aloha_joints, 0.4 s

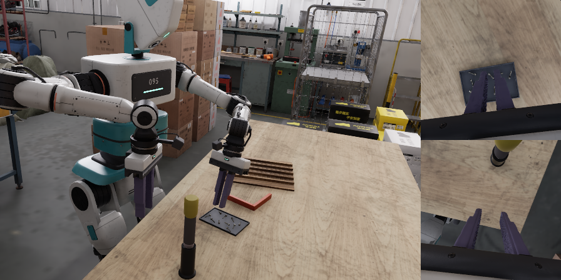R joints 120 64 -122 110 -80 81 22, 420 -331 178, 0 0 -100, 34 -94 0, 38. L joints 71 15 -78 82 78 -79 -29, 480 -35 82, -2 -28 -96, -100 5 0, 14. Torso joints 352. Base. Camera 982 -924 678, -50 80 -35, 83 55 7
[1.232, 0.253, -1.368, 1.427, 1.369, -1.382, -0.503, 0.11, 2.086, 1.120, -2.136, 1.922, -1.397, 1.412, 0.377, 0.30, 0.352, 0.000, 0.000, 0.000]

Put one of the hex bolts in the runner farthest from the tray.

[1.076, 0.441, -1.237, 1.487, 1.503, -1.210, -0.761, 0.11, 2.086, 1.119, -2.136, 1.922, -1.398, 1.411, 0.378, 0.30, 0.352, 0.000, 0.000, 0.000]
